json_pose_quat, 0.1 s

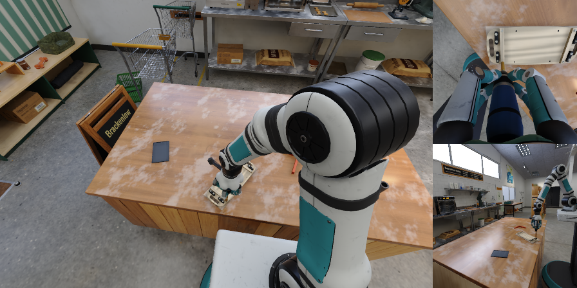R 374 200 150, 5 1 -100, 5 -100 0, 28, tips 0 -24 146, 20 -6 146, 11 16 146, -13 17 147, -24 -6 146. Base. Camera 15 199 900, 62 9 -78, 15 -99 0
{"arm": {"position": [0.374, 0.200, 0.150], "rotation": [0.003, -0.999, -0.025, -0.023], "gripper": 0.028, "thumb": [0.000, -0.024, 0.146], "index": [0.020, -0.006, 0.146], "middle": [0.011, 0.016, 0.146], "ring": [-0.013, 0.017, 0.147], "little": [-0.024, -0.006, 0.146]}, "base": [0.000, 0.000, 0.000]}

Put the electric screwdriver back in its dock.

{"arm": {"position": [0.389, 0.197, 0.148], "rotation": [0.015, -0.999, -0.024, 0.044], "gripper": 0.013, "thumb": [0.003, 0.007, 0.125], "index": [-0.021, 0.005, 0.110], "middle": [-0.011, -0.013, 0.119], "ring": [0.010, -0.018, 0.112], "little": [0.016, 0.003, 0.115]}}
